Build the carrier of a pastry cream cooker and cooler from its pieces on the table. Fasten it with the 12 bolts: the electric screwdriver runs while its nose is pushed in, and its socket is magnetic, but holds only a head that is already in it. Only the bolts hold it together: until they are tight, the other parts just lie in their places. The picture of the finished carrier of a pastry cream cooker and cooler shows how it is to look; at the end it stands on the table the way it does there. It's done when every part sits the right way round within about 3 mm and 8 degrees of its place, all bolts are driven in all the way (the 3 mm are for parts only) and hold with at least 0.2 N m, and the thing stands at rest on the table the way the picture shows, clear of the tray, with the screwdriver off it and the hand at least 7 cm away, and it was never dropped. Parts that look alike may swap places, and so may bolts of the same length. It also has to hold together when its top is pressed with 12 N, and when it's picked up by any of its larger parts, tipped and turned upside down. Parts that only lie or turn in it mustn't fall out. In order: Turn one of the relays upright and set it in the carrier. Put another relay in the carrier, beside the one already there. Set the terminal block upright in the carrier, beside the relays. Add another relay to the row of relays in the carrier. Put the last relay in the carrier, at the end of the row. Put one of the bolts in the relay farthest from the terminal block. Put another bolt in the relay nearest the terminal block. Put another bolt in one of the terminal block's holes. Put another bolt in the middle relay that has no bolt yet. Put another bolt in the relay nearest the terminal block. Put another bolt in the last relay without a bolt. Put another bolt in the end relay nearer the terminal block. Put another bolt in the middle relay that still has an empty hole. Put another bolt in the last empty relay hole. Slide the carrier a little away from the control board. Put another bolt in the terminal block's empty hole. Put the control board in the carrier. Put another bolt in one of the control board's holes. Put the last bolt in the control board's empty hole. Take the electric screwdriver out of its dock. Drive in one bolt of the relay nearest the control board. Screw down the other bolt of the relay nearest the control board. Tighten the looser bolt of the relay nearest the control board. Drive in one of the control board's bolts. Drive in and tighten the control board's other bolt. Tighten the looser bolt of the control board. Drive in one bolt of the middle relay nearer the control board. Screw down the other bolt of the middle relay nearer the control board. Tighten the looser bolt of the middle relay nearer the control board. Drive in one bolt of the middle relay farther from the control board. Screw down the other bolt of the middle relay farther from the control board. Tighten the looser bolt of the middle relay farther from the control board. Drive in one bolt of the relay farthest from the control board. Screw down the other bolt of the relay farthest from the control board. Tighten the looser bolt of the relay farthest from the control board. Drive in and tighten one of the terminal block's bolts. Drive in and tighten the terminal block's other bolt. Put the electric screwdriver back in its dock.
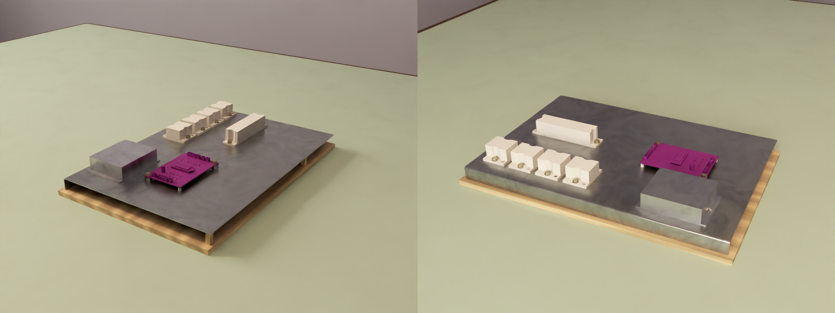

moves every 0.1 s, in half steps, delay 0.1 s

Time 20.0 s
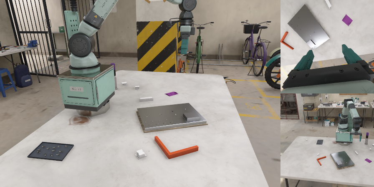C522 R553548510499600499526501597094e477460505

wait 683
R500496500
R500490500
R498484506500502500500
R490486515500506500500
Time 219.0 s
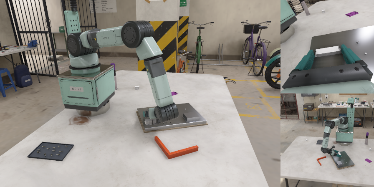C522 R510618474483547587598500519089e492517446

hold
hold
R500498500
R500492500
R499482502
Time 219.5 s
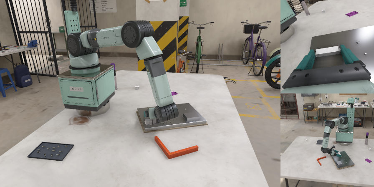C522 R510618474483547586598500519084e492517446

R500470506498498499500
R498464516496494499500
R491464535492488499500
R484472552486482497500
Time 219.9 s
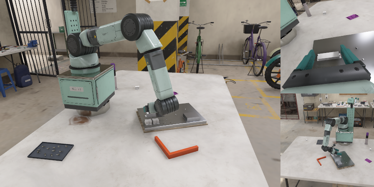C522 R509612477481549585598500522084e492511448

R482478568483476495500
R481482581480472492496
R478482588478470491500
R476484589478470491496
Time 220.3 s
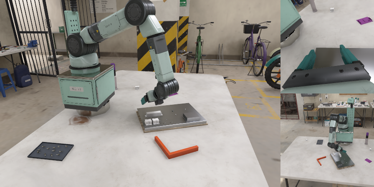C522 R505607492469561573592499539080e495498461

R474488587480470490500
R476490587481470488496
R478494588482470486500
R483496588482470486496
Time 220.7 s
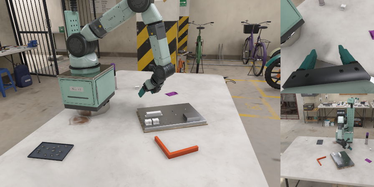C522 R500605511461574555581499559073e496485480

R484500584482470484500
R484502584482470484496
R486504585485470483500
R489504584486470481496
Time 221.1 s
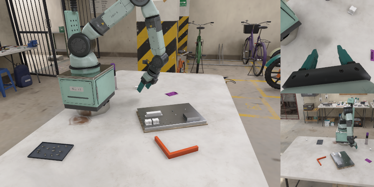C522 R496605529460584535566500575065e495479500

R485506587486470481500
R488506585487472480496
R488510585488472480500
R487512587491470479496
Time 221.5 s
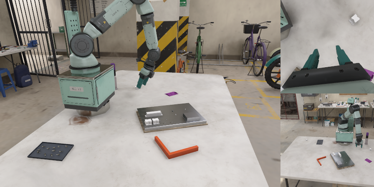C522 R494606547467593518547500588057e490475520

R488512585491470479500
R488514590492470477496
R490520591494470478500
R491522589494472478496
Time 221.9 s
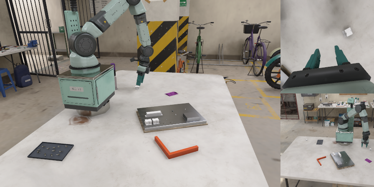C522 R491610566479598506527500596049e481476541

R489522584495474479500
R488520575497476480496
R490518565498480482500
R494518554501484487496
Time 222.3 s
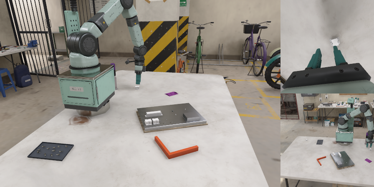C522 R489614584493600500508501600041e470480560

R498524538499488491500
R497526525500492494500
R497522512501496496500
R499516502
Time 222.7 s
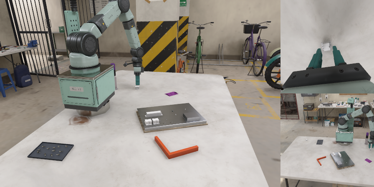C522 R488619591499600500500500600037e464485568

R500508500
R500502500500500500503
hold
hold
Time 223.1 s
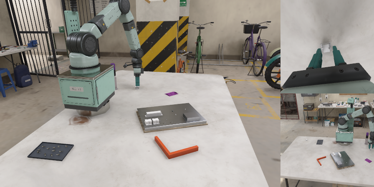C522 R488621591500600500499500600038e464487569

R500500500500500500496
hold
hold
hold
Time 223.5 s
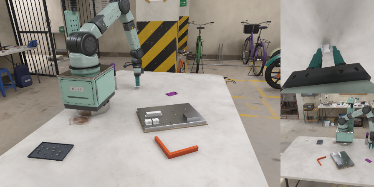C522 R488621591500600500499500600036e464487569

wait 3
R500500500500500500503
hold
hold
R500500500500500500496
hold
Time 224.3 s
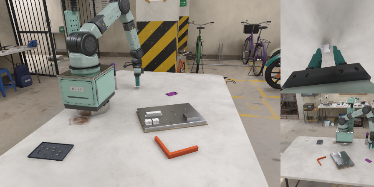C522 R488621591500600500499500600039e464487569

hold
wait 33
R501504498
R500508496
R498516495
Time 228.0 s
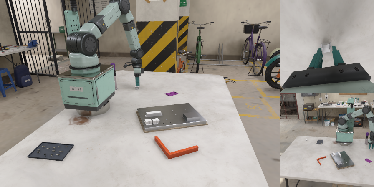C522 R488621591500600500499500600034e465487569

R497524497
R498522499
R500514500500500500496
R500508500
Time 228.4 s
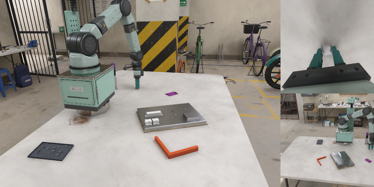C522 R487625590500600499499501600034e466490570

R500504500500500500496
hold
R500500500500500500496
hold
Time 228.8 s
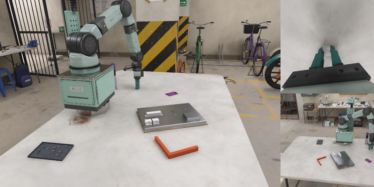C522 R488626590500600499499501600026e467491570

R500500500500500500496
hold
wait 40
R500494500
R500486500
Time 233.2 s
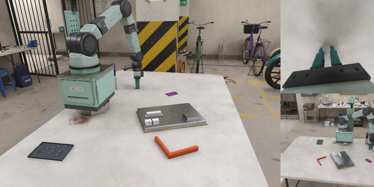C522 R488626590500600499499501600023e467491570

R502474494
R504464484
R510460459500498500500
R516462433
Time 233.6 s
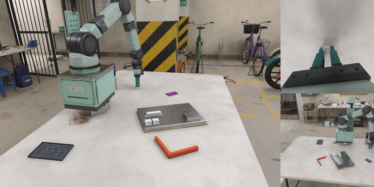C522 R488621589500600500499500600023e466487568

R520466416500496500500
R521468407
R526472403500496500500
R527474399499496502500
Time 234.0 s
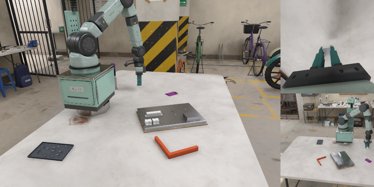C522 R492613572500600500497500600023e471477556

R526478396497496501500
R525480394498496499500
R524484396500496500500
R525486398500496500500
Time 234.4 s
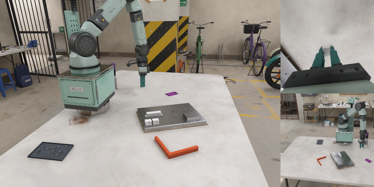C522 R498608550500600500494500600023e478471539

R525490398500496500500
R528494397498496499500
R527496399498496499500
R528496397500496500500
